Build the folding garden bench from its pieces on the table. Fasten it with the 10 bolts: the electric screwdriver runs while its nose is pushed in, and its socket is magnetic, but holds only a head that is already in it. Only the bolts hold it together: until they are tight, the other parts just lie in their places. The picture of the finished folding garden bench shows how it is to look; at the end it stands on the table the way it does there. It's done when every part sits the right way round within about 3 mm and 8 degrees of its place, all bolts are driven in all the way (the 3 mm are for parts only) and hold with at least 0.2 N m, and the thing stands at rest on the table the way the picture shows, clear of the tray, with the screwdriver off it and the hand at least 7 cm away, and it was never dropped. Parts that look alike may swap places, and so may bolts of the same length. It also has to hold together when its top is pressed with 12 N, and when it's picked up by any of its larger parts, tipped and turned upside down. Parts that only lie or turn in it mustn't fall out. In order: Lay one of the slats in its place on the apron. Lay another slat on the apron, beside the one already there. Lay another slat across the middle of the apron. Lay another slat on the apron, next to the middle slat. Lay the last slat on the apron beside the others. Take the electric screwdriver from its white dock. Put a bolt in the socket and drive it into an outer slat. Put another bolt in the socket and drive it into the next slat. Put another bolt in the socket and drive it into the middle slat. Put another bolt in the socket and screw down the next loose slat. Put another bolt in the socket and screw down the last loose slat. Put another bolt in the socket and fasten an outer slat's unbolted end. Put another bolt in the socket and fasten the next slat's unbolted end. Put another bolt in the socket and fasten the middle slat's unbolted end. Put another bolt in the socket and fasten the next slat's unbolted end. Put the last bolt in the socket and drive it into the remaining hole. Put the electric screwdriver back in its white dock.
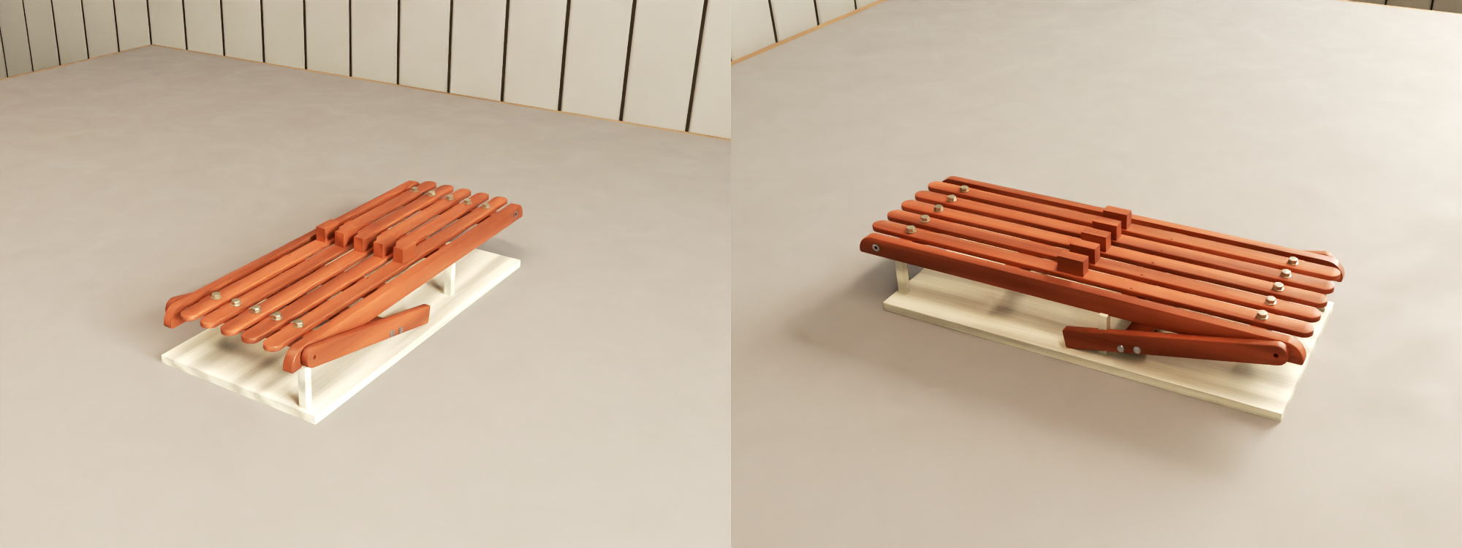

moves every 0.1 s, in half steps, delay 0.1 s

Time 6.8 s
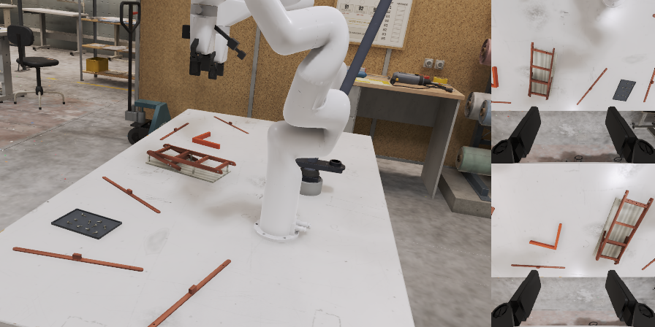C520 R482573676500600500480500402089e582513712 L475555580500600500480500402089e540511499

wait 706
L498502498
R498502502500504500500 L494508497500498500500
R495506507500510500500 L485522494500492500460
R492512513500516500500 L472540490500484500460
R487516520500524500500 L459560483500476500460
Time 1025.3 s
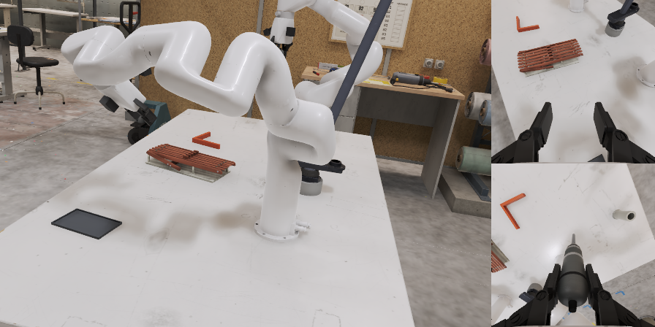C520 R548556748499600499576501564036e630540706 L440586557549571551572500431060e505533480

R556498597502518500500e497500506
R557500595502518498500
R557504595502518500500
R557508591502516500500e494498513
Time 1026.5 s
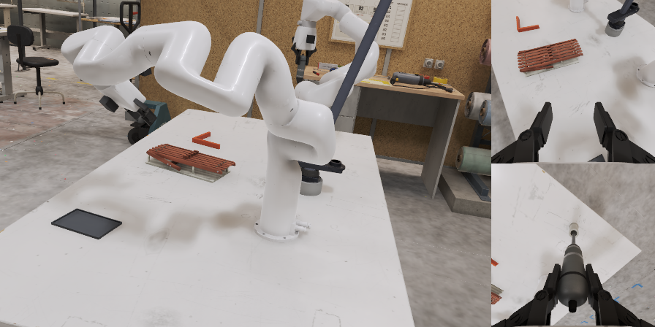C520 R576565790499600500591501540036e630542710 L440586557549571551572500431060e505533480

hold
hold
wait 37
R500500500
R500502500
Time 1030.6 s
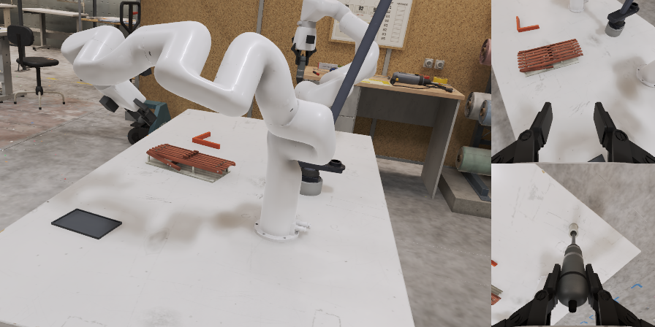C520 R576565791499600500591501541036e630542710 L440586557549571551572500431060e505533480

R500510500
R500520500
R500536498
R500550498e518526498
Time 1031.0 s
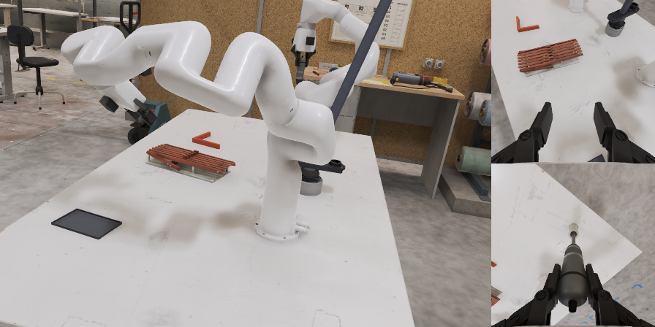C520 R576569790499600500591501541036e631544710 L440586557549571551572500431060e505533480

R500564498
R500570500
R498570500
R500568500e518532496
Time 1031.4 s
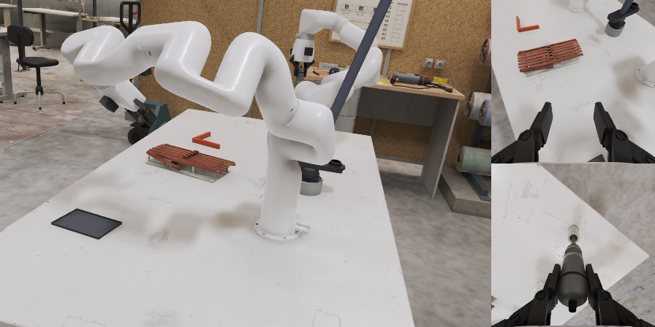C520 R576584790499600500591501541036e636550708 L440586557549571551572500431060e505533480

R502560500
R500546498
R500532498
R500522500
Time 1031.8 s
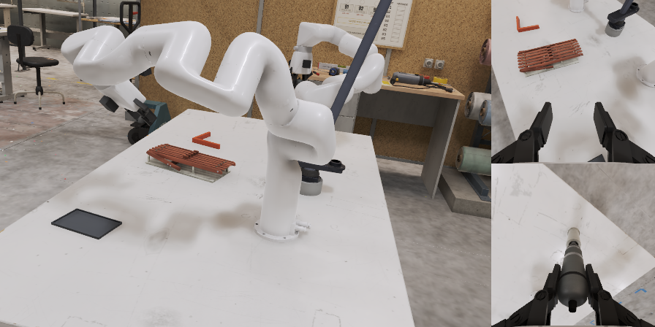C520 R576595790499600500591501541036e638555707 L440586557549571551572500431060e505533480

R500514500
R498504500
hold
hold
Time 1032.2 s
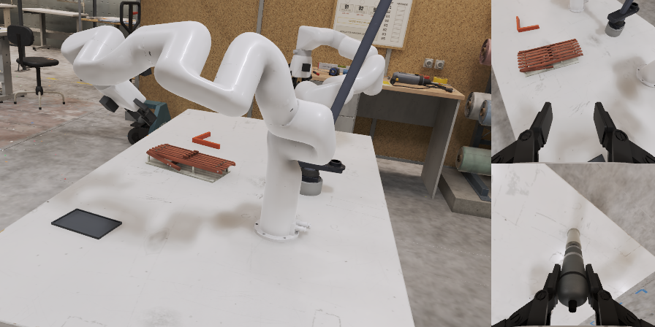C520 R576597790500600500591500540036e638555707 L440586557549571551572500431060e505533480

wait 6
R500502500
R500506500500500502525
hold
hold
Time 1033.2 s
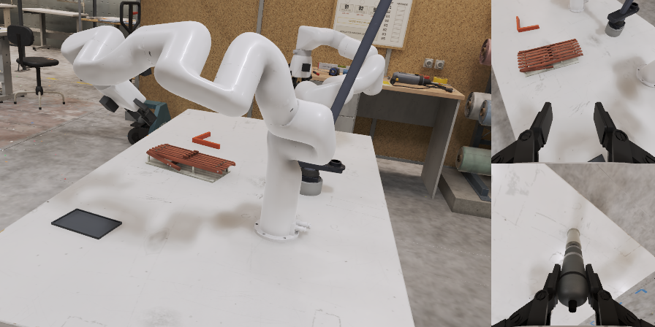C520 R576597790499600500591501541043e638555707 L440586557549571551572500431060e505533480

R500502500
R500498500500502500500
hold
R500498500
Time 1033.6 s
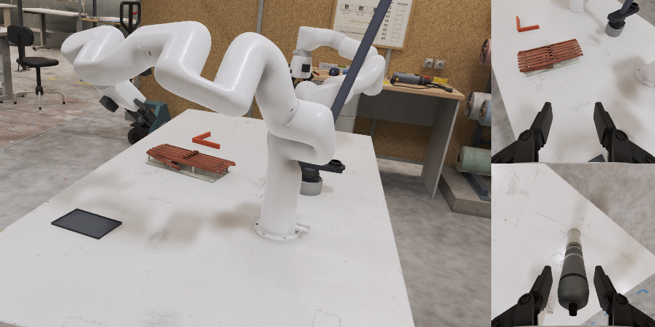C520 R576597790499600500592501540061e638555707 L440586557549571551572500431060e505533480

R502494500
R500480500e499498504
R500464500
R498448500
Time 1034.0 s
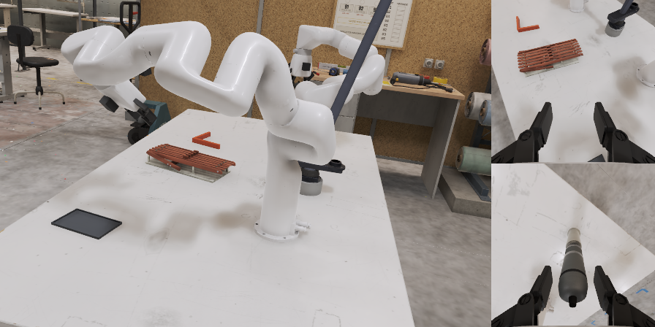C520 R576593790499600500592501540061e638554708 L440585557549571551572500431060e505533480

R502436500
R500432500e485474510
R500438500
R500454500
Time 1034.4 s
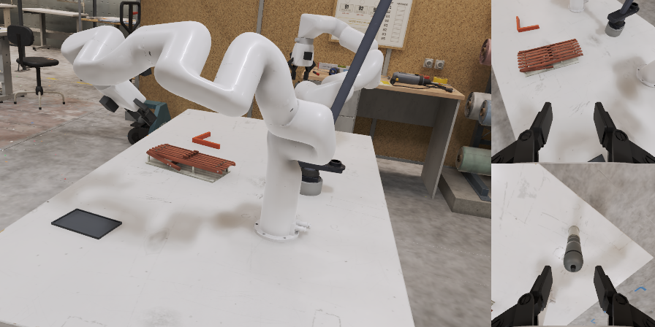C520 R576580790499600500592501540061e635549709 L440585557549571551572500431060e505533480

R500470502
R502488502
hold
hold
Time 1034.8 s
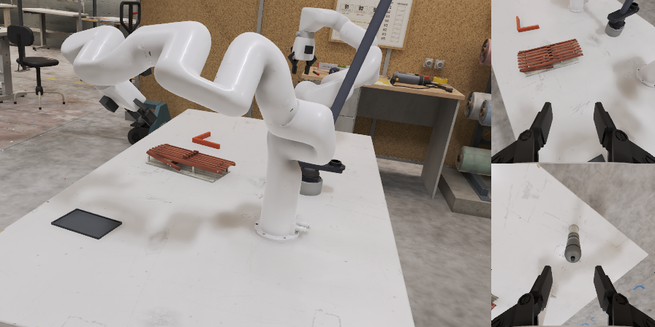C520 R576576790499600500592501540061e634547709 L440586557549571551572500431060e505533480

hold
hold
hold
hold
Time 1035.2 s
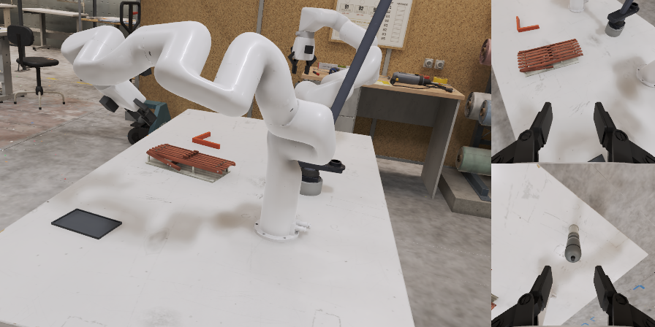C520 R576576790499600500592501540061e634547709 L440586557549571551572500431060e505533480

hold
hold
hold
hold
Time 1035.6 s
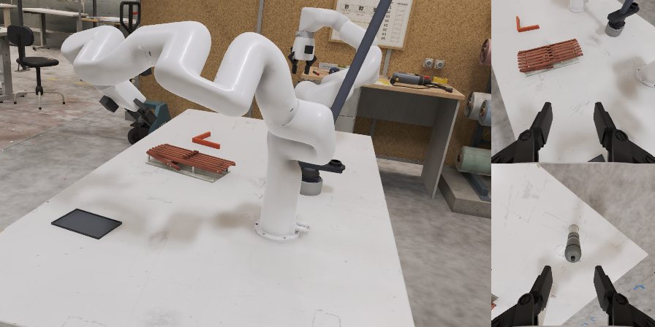C520 R576576790499600500592501540061e634547709 L440586557549571551572500431060e505533480

done
